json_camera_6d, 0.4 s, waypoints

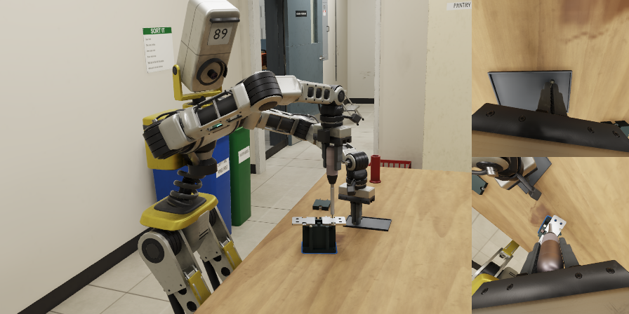R 288 24 1488, 5 97 25, 58 17 -79, 35. L 410 216 1691, 5 97 25, -79 -11 61, 3. Base. Camera 667, -6 -97 -25
{"right": {"position": [0.288, 0.024, 1.488], "rotation": [0.811, -0.186, 0.555, 0.583, 0.169, -0.795], "gripper": 0.035}, "left": {"position": [0.410, 0.216, 1.691], "rotation": [-0.615, 0.229, -0.754, -0.787, -0.113, 0.607], "gripper": 0.003}, "base": [0.000, 0.000, 0.000]}

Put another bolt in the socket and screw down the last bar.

{"right": {"position": [0.288, 0.032, 1.489], "rotation": [0.810, -0.187, 0.555, 0.583, 0.169, -0.795], "gripper": 0.022}, "left": {"position": [0.392, 0.190, 1.680], "rotation": [-0.645, 0.141, -0.751, -0.764, -0.159, 0.626], "gripper": 0.000}, "base": [0.000, 0.000, 0.000]}
